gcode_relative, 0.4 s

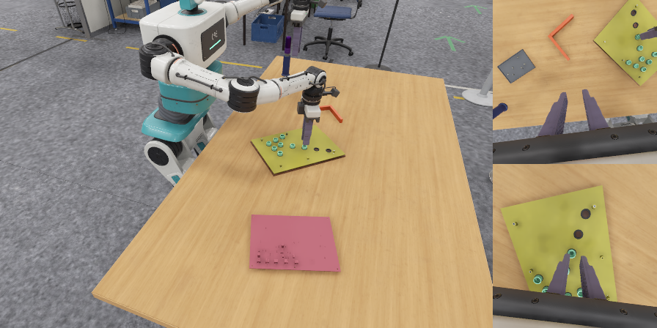R 523 -33 63, 0 0 -100, 35 -94 0, 21. L 400 264 289, 0 0 -100, 0 -100 0, 32. Base. Camera 628 -1059 783, -25 72 -64, 95 32 0

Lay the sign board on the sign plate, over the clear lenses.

T1 G91 G1 X4.7 Y-83.2 Z20.4 A-0.1 B0.1 C-0.8 S13.5
